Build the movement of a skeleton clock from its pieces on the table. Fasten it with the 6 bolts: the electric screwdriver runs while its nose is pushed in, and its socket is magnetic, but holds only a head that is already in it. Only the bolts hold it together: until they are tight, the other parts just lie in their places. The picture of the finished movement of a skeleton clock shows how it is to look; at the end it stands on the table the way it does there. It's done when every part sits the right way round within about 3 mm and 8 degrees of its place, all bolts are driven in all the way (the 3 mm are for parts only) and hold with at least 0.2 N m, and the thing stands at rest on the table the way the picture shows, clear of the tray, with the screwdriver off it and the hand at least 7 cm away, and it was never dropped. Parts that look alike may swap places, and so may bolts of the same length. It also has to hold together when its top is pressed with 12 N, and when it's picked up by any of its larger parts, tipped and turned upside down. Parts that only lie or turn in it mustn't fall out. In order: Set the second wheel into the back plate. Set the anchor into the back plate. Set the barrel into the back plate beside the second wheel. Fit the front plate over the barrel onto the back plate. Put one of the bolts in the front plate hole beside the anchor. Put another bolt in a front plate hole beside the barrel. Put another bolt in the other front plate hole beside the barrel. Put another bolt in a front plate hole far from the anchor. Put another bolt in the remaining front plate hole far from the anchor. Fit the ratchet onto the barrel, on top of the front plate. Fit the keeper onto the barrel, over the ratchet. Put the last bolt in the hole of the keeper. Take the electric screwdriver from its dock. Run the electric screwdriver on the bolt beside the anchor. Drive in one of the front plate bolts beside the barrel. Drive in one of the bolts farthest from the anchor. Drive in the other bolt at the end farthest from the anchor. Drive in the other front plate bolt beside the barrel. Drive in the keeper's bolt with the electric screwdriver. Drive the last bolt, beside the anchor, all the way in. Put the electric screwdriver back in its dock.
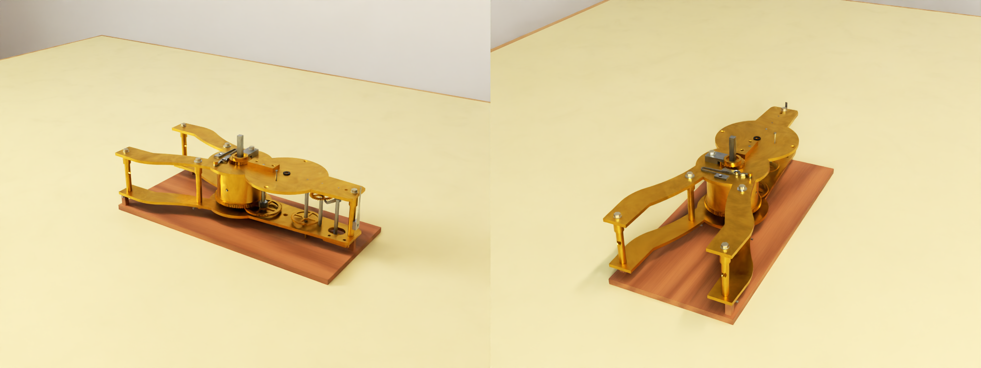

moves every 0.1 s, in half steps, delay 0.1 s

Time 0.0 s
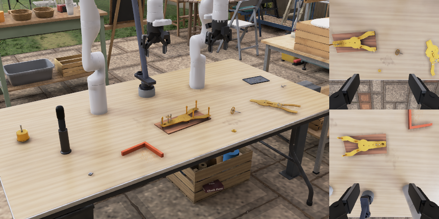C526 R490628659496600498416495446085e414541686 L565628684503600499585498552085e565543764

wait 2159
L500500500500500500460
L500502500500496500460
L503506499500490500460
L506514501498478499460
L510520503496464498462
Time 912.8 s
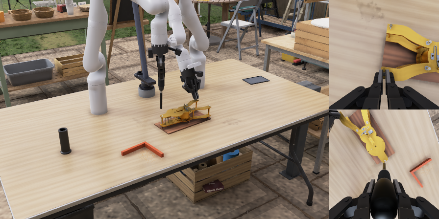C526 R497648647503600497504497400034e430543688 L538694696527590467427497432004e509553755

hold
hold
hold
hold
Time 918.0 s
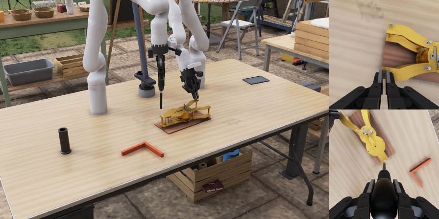C526 R497648647503600497504497400034e430543688 L538694696527590467427497432004e509553755

hold
hold
hold
hold
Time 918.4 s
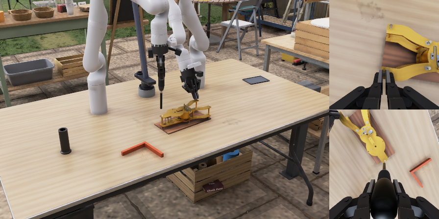C526 R497648647503600497504497400034e430543688 L538694696527590467427497432004e509553755

hold
hold
hold
hold
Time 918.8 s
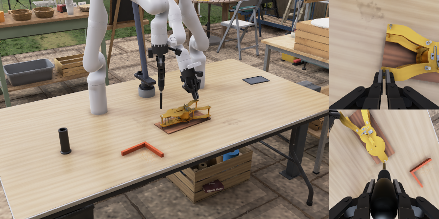C526 R497648647503600497504497400034e430543688 L538694696527590467427497432004e509553755

hold
hold
hold
hold
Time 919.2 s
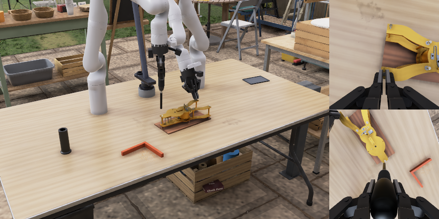C526 R497648647503600497504497400034e430543688 L538694696527590467427497432004e509553755

hold
hold
hold
hold
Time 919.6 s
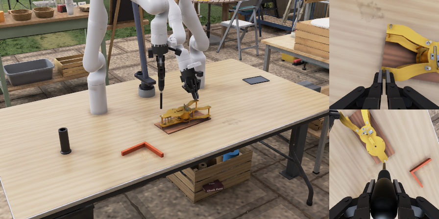C526 R497648647503600497504497400034e430543688 L538694696527590467427497432004e509553755

hold
hold
hold
hold
hold
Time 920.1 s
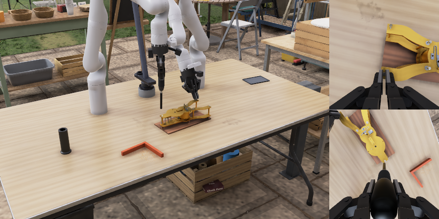C526 R497648647503600497504497400034e430543688 L538694696527590467427497432004e509553755

hold
hold
hold
hold
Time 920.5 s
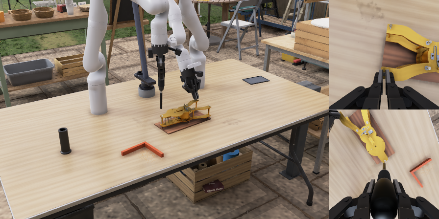C526 R497648647503600497504497400034e430543688 L538694696527590467427497432004e509553755

hold
hold
hold
hold
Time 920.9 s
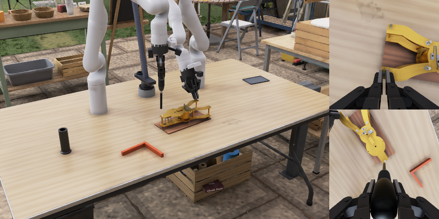C526 R497648647503600497504497400034e430543688 L538694696527590467427497432004e509553755

hold
hold
hold
hold
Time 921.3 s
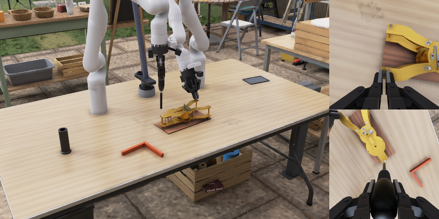C526 R497648647503600497504497400034e430543688 L538694696527590467427497432004e509553755

hold
hold
hold
hold
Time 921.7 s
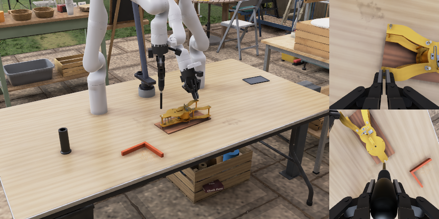C526 R497648647503600497504497400034e430543688 L538694696527590467427497432004e509553755

hold
hold
hold
hold
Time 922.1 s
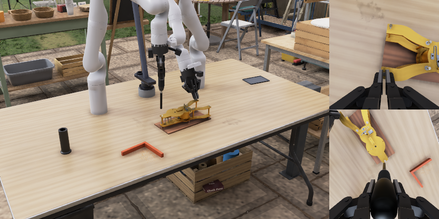C526 R497648647503600497504497400034e430543688 L538694696527590467427497432004e509553755

hold
hold
hold
hold
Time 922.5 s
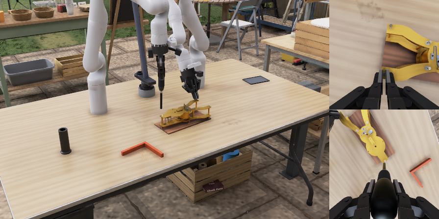C526 R497648647503600497504497400034e430543688 L538694696527590467427497432004e509553755

hold
hold
hold
hold
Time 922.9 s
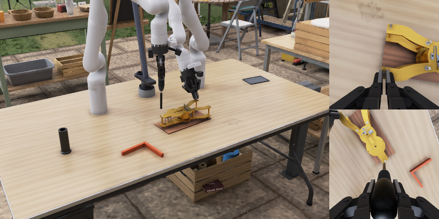C526 R497648647503600497504497400034e430543688 L538694696527590467427497432004e509553755

hold
hold
hold
hold
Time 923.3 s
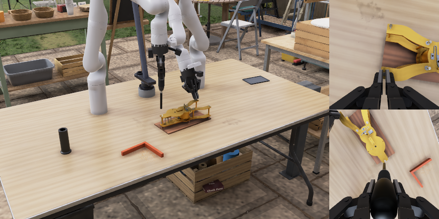C526 R497648647503600497504497400034e430543688 L538694696527590467427497432004e509553755

hold
hold
hold
hold
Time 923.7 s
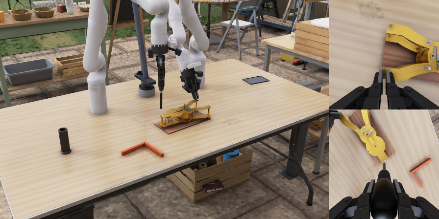C526 R497648647503600497504497400034e430543688 L538694696527590467427497432004e509553755

hold
hold
hold
hold
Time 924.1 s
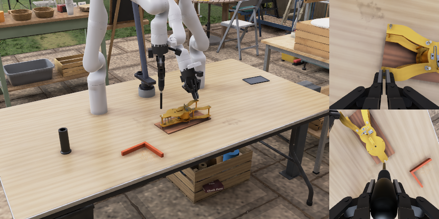C526 R497648647503600497504497400034e430543688 L538694696527590467427497432004e509553755

hold
hold
hold
hold
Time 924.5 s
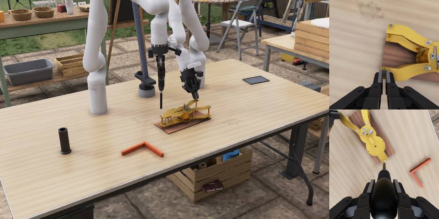C526 R497648647503600497504497400034e430543688 L538694696527590467427497432004e509553755

hold
hold
hold
hold
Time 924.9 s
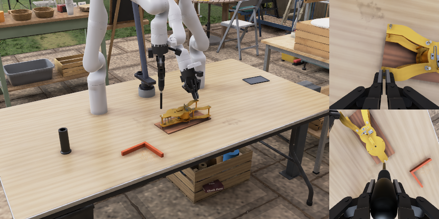C526 R497648647503600497504497400034e430543688 L538694696527590467427497432004e509553755

hold
hold
hold
hold
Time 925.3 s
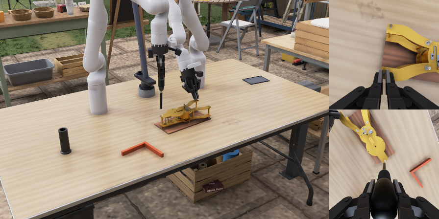C526 R497648647503600497504497400034e430543688 L538694696527590467427497432004e509553755

hold
hold
hold
hold
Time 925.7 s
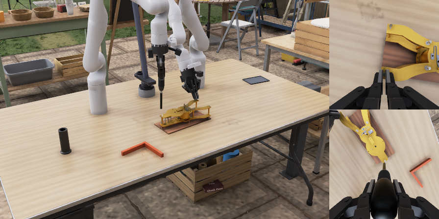C526 R497648647503600497504497400034e430543688 L538694696527590467427497432004e509553755

hold
hold
hold
hold
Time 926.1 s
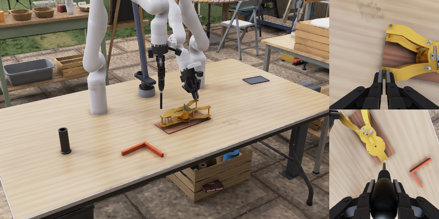C526 R497648647503600497504497400034e430543688 L538694696527590467427497432004e509553755

hold
hold
hold
hold
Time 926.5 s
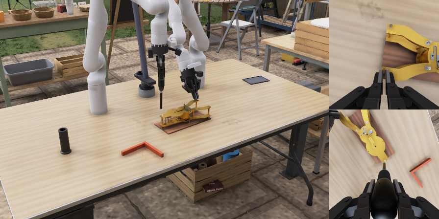C526 R497648647503600497504497400034e430543688 L538694696527590467427497432004e509553755

hold
hold
hold
hold
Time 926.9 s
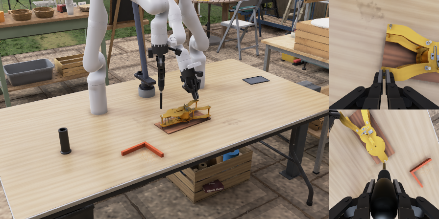C526 R497648647503600497504497400034e430543688 L538694696527590467427497432004e509553755

L500502500500500500514
L500502500500500500505
hold
hold
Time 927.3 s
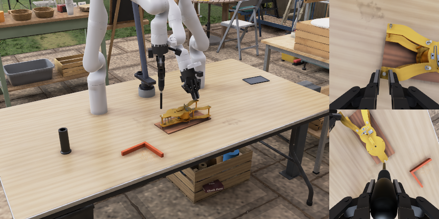C526 R497648647503600497504497400034e430543688 L537694696527590467427497432011e508553755

hold
hold
R504498502 L500496500
R512496506 L498492499
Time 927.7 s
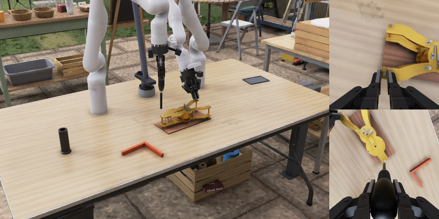C526 R497648647503600497504497400034e430543688 L538694696528590467427497432011e508553755

R530494516 L498482499
R551492524 L500470500
R568494533499500497500 L508462506502500501500
R582496543 L519460515504500505500
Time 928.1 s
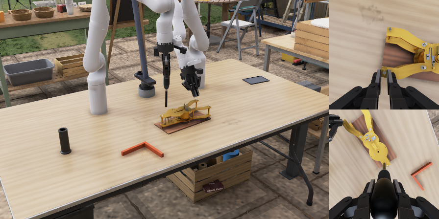C526 R505647651503600497504497400034e433544688 L537689696527590467427497432011e513550757

R582498543 L532464521510500507500
R569500536 L537476524511500508500e595476518
R558500528 L539484525512500511500
R551500524 L541486526512500511500
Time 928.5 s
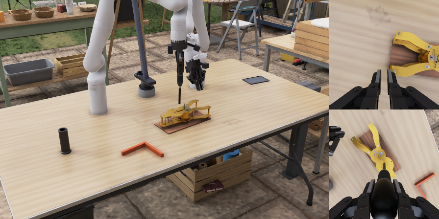C526 R521647659504600497504496400034e443547689 L544683700522593473427498432011e531544763

R543498520499500497500 L541488526512500511500e560490520
R537498515 L539492525511500510500
R536498514 L539494525511498508500
R534500513 L539494525511498508500e532498512
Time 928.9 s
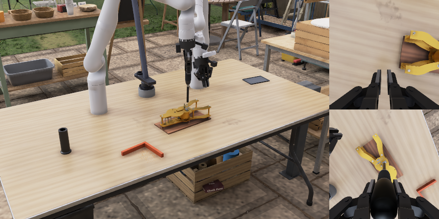C526 R530647663505600496504496400034e450549689 L553680706515597480427498432011e544542767

R526498511 L539494525511500510500
R519498507 L539494525511500510500
R513498505501500498500 L542492524511500510500e523500508
R512500504 L542492524511500510500
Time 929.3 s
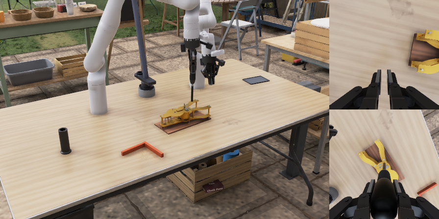C526 R535647666505600497504496400034e455552689 L562678712508599489427498432011e551541771

R508500502 L546492529512500511500
L551492531514500512500e523502494
L548492529514500512500
L536494521511500510500
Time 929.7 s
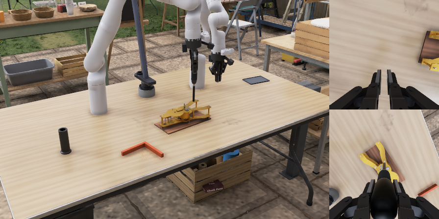C526 R537647666505600497504497400034e455552689 L571676717500600496427498432011e554541771

L522496514506500505500
hold
L502500501
hold
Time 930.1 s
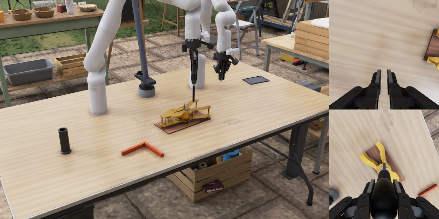C526 R536647666506600497504497400034e455552689 L575675719497600500427498432011e556541770

L500500500
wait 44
R500500500
R500506500
R500514500
R500524500
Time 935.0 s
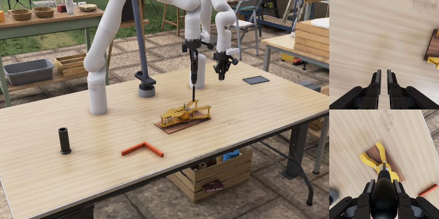C526 R536648666506600497504497400034e456552689 L575675719497600500427498432011e556541770

R500528500
R503524499
R502516501
R500508500
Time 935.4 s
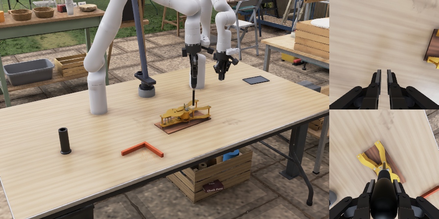C526 R537654666505600497504497400034e457553689 L575675719497600500427498432011e556541770

hold
R498500499
hold
hold
hold
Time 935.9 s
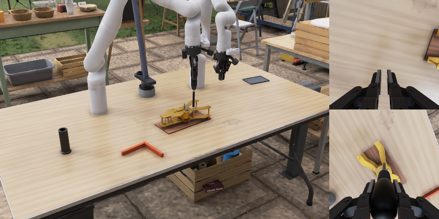C526 R537655666506600497504497400034e457553689 L575675719497600500427498432011e556541770

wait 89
R500502500
R500508500
R502512501
R502512501
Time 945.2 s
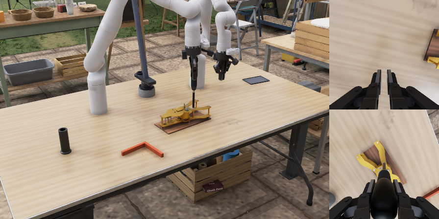C526 R537656666505600497504497400034e458553689 L575675719497600500427498432011e556541770

R502512501
R500508500
R500512500
R500512500
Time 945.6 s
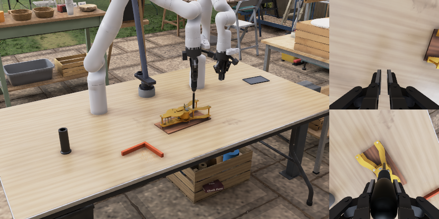C526 R537658666505600497504497400034e458553689 L575675719497600500427498432011e556541770

hold
R500512500
R500512500
hold
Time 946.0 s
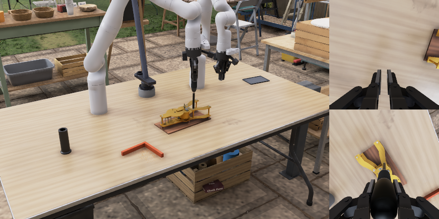C526 R537658666505600497504497400034e458554689 L575675719497600500427498432011e556541770

R500512500
R500514500
hold
R500514500
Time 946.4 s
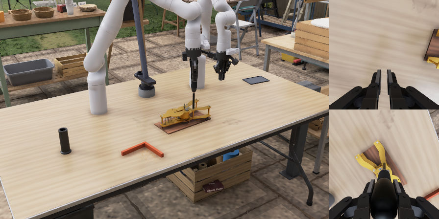C526 R537658666505600497504497400034e458554689 L575675719497600500427498432011e556541770

hold
hold
R500516500498500499500
hold
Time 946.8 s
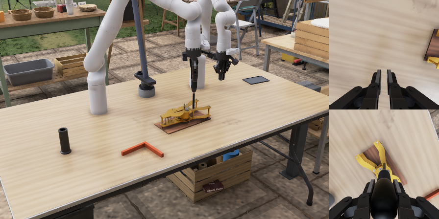C526 R537658666505600497504497400034e459554689 L575675719497600500427498432011e556541770

hold
R500514500
hold
hold
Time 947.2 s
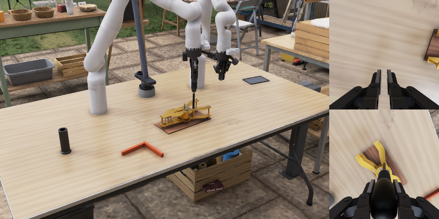C526 R537658666505600497504496400034e459554689 L575675719497600500427498432011e556541770

hold
hold
R500514500
hold
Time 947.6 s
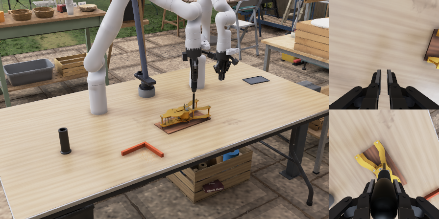C526 R537658666505600496504496400034e459554689 L575675719497600500427498432011e556541770

hold
R500516500
hold
hold
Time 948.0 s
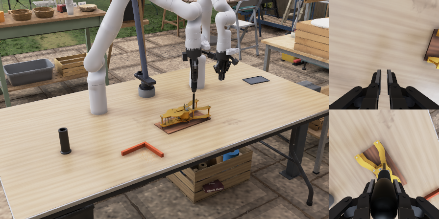C526 R537659666505600496504496400034e459554689 L575675719497600500427498432011e556541770

hold
hold
hold
hold
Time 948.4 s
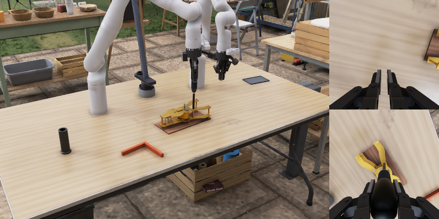C526 R537659666505600496504496400034e459554689 L575675719497600500427498432011e556541770

hold
hold
R501516498
hold
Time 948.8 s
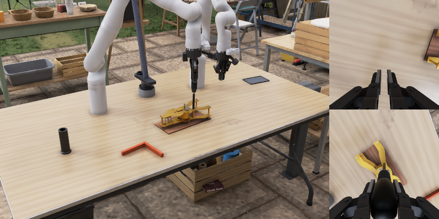C526 R537659666505600496504496400034e459554689 L575675719497600500427498432011e556541770

hold
hold
hold
R498514499
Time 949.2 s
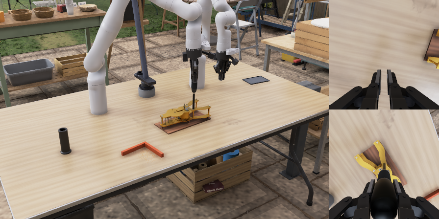C526 R537659666504600497504496400034e459554689 L575675719497600500427498432011e556541770

hold
hold
hold
hold
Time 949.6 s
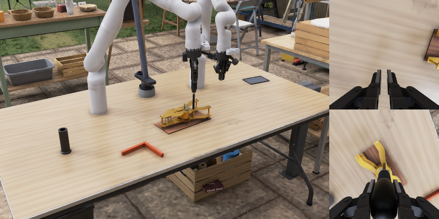C526 R537659666505600497504496400034e459554689 L575675719497600500427498432011e556541770

R500514500
hold
hold
hold
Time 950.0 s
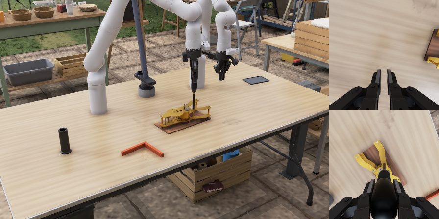C526 R537659666505600496504496400034e459554689 L575675719497600500427498432011e556541770

hold
hold
hold
hold
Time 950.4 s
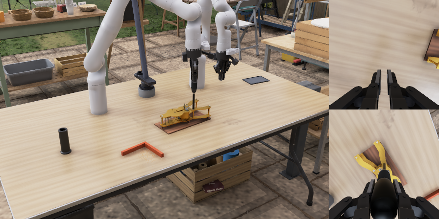C526 R537659666505600496504496400034e459554689 L575675719497600500427498432011e556541770

hold
hold
hold
hold
hold
